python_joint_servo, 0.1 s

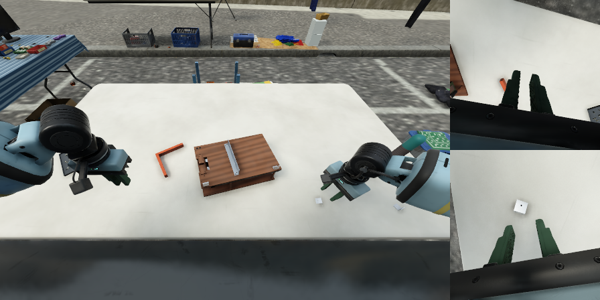R joints 71 70 -74 112 -110 75 109, 397 -376 56, 0 0 -100, 92 40 0, 34. L joints 75 65 -57 127 78 -99 58, 379 301 182, 0 0 -100, 0 100 0, 16. Torso joints 456. Base. Camera 158 0 606, 62 0 -78, 0 -100 0
right.servo_j([1.244, 1.220, -1.294, 1.951, -1.923, 1.316, 1.908])
right.gripper.move(0.034)
left.servo_j([1.304, 1.126, -1.000, 2.223, 1.367, -1.723, 1.009])
left.gripper.move(0.016)
torso.move(0.456)
base.move(0.000, 0.000, 0.000)

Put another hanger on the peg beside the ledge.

right.servo_j([1.211, 1.225, -1.268, 1.970, -1.937, 1.319, 2.207])
